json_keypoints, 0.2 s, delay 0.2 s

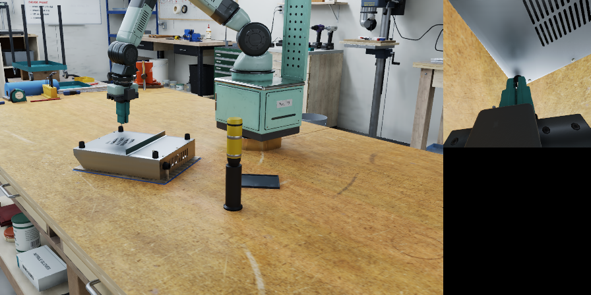R 430 -210 874, 2 -9 -100, 98 18 0, 6. Camera 1094 1133 1217, -61 -74 -29, -78 63 1
{"arm": {"points": [428.0, -199.7, 993.5, 417.3, -212.5, 873.9, 442.7, -207.8, 873.9]}}

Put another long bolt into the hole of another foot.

{"arm": {"points": [429.3, -206.1, 987.0, 421.4, -218.3, 867.4, 441.3, -214.7, 867.4]}}
